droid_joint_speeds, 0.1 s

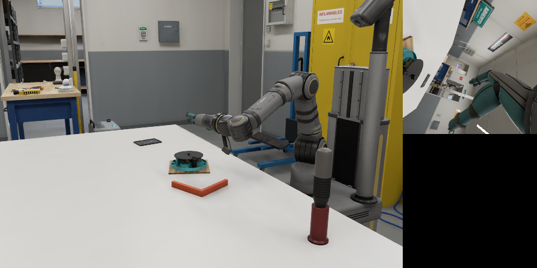R joints -30 14 -14 103 -87 92 49, 457 -93 193, -35 -91 -22, 85 -41 32, 81, tips 13 -10 103, 18 86 105, 3 90 105. Torso joints 310. Base. Camera 954 1036 448, -39 -89 -23, -91 40 -1

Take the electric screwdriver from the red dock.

[-0.36, -0.41, 0.35, 0.50, -0.04, -0.06, -0.01, 0.00, 0.000, 0.000, 0.000, 0.000, 0.000, 0.000, 0.000, 0.000, 0.000, 0.000, 0.000, 0.000, 0.00]
